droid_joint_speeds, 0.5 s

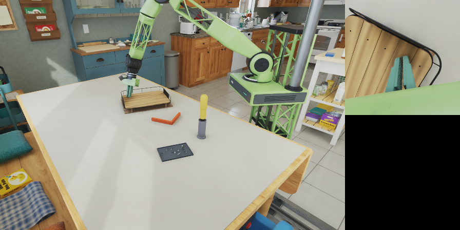R joints 17 54 105 54 24 -120, 873 -158 35, 21 28 -94, 80 -60 0, 6. Torso joints 679. Base. Camera 698 1200 600, -8 -88 -47, -100 10 -1

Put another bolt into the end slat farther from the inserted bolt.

[0.00, 0.00, 0.00, 0.00, 0.00, -0.01, 0.80, 0.000, 0.000, 0.000, 0.000]
